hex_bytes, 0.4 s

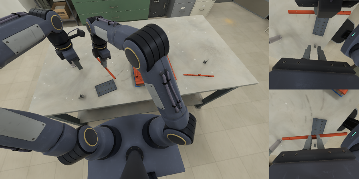R -189 489 425, -12 99 -9, 63 0 -77, 17. L -297 427 364, 0 100 0, 57 0 -82, 23. Base. Camera 689, 0 89 46, 100 0 0

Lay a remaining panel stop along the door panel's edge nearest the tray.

7F28027DA8079927F3FFF6098B07927FA7FF19CCAA800800800
